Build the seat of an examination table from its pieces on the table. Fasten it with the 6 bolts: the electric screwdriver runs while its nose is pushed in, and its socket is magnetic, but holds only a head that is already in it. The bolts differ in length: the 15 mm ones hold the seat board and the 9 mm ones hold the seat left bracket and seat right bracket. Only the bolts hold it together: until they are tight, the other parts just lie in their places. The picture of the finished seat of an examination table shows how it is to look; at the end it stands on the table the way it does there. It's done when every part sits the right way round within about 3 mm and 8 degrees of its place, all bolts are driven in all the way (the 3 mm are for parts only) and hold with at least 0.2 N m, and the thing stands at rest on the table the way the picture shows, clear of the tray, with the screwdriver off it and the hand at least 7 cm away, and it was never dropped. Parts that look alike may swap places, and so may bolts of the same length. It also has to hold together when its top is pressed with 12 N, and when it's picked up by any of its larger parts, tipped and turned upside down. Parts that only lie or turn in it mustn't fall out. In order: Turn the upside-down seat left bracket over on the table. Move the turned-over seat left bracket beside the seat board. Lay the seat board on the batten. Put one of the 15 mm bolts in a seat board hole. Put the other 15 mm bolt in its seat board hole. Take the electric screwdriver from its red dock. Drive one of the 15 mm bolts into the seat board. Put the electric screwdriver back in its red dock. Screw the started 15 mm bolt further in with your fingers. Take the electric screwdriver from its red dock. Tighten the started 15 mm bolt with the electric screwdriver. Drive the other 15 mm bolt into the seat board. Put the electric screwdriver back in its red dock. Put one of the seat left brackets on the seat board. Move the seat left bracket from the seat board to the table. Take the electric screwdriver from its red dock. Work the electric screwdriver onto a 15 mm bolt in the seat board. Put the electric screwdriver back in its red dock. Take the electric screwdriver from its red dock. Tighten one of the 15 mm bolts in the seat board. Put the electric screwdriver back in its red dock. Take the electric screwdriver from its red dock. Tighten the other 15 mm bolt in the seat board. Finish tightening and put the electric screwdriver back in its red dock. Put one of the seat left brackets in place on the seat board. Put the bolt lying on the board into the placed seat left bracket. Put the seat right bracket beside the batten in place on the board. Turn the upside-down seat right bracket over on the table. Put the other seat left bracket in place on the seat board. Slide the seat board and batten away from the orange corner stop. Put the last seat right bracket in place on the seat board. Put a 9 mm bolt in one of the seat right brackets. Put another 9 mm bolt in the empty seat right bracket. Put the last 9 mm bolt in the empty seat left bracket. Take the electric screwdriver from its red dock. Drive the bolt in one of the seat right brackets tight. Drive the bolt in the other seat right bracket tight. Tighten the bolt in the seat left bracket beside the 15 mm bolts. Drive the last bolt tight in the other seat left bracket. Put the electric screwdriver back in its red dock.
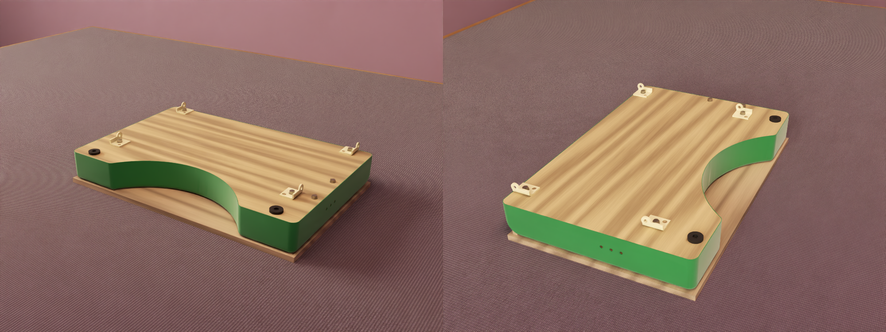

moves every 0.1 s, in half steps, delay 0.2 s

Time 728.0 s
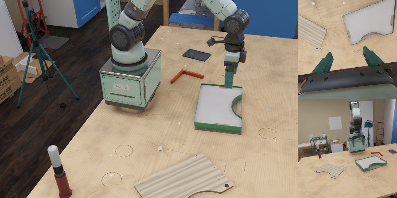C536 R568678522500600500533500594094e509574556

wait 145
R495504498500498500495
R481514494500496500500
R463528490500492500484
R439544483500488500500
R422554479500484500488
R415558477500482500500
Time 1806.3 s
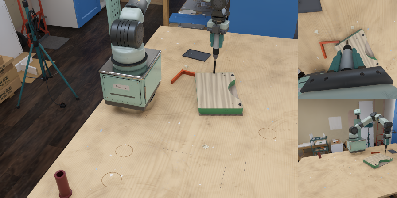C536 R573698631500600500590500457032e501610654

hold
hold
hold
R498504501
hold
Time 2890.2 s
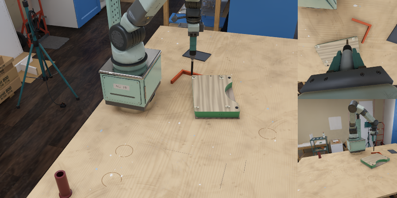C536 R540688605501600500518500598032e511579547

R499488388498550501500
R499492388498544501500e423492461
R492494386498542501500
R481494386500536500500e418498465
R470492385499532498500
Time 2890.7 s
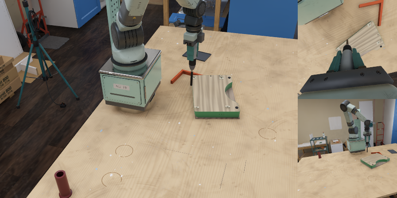C536 R537686576500600501558500582032e490574536

R464492392500528500500e410502472
R460494393498526501500
R452494394498528501500e413508482
R446496400498526501500
R436496404500526500500
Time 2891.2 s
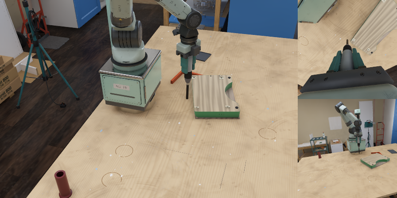C536 R528684548500600500578500563032e466575530

R430494408500528500500e410508508
R420494418498528501500
R413494427498528501500e412508527
R407494435498528501500
R405494440500528500500
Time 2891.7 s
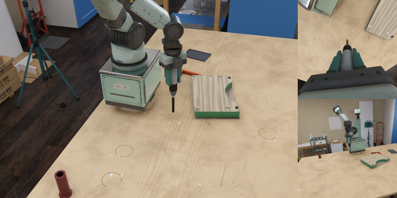C536 R509684526500600500591500542032e443577533

R402494443500530500500e420512545
R397492449500532500500
R392492459499538503500
R388492470499544503500e442504571
R390492475500548500500
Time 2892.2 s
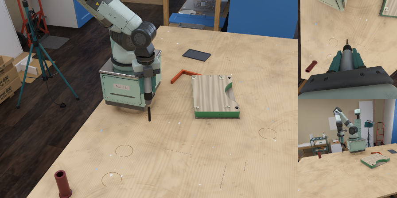C536 R483682512501600500599499514032e422580546

R391490473500552500500
R398490457501554502500
R406490438499554503500e484506516
R415492422498552501500
R421492415500550500500
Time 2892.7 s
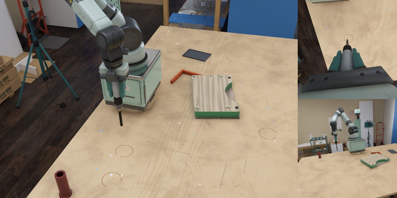C536 R456680503500600500595500469032e413581559

R427490413500548500500e491518463
R428488411498546501500
R430488410499544503500e492526454
R431488408499544503500
R432490409500544500500
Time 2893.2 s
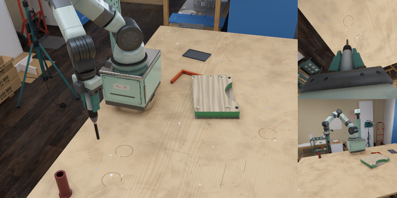C536 R436678481500600500574500433032e410587551

R431490408498546501500e495538443
R429492406498546501500
R430494408498544501500
R439504418500538500500
R455518431501532502500e501550442
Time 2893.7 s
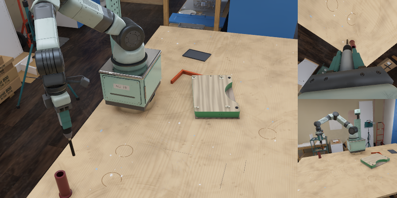C536 R417676458500600500541500409032e409596536

R474530456499520503500
R489532481498508501500
R498522494
R502508499500500500500
hold
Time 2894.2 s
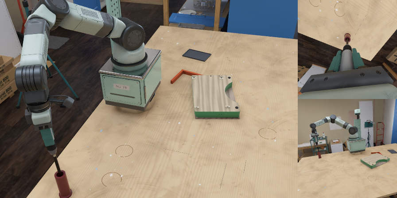C536 R410683448500600500527500404032e409605527

hold
hold
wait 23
R500500500
R500514500
R500530500
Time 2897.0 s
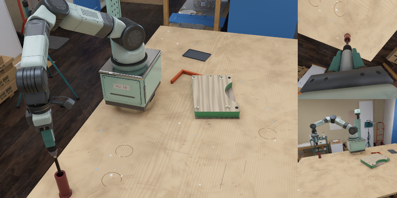C536 R411683448500600500527500404032e409605527

R500544500
R500550500
R500554500e488526491
R497552499
R496552501
